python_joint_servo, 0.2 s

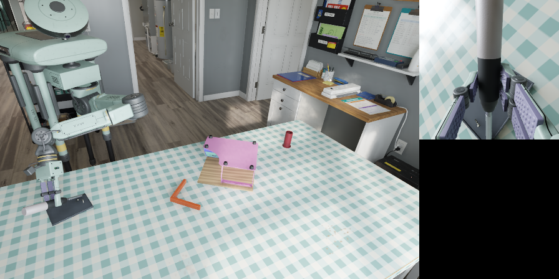R joints -7 103 92 127 118 78 -50, 557 -408 65, 49 -35 -80, -86 -32 -39, 30. Torso joints 577. Base. Camera 1407 -671 777, -46 72 -52, 83 56 3
arm.servo_j([-0.119, 1.792, 1.607, 2.210, 2.068, 1.370, -0.867])
arm.gripper.move(0.030)
torso.move(0.577)
base.move(0.000, 0.000, 0.000)

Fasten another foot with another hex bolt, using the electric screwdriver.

arm.servo_j([-0.241, 1.711, 1.525, 2.138, 1.843, 1.200, -0.581])
arm.gripper.move(0.000)
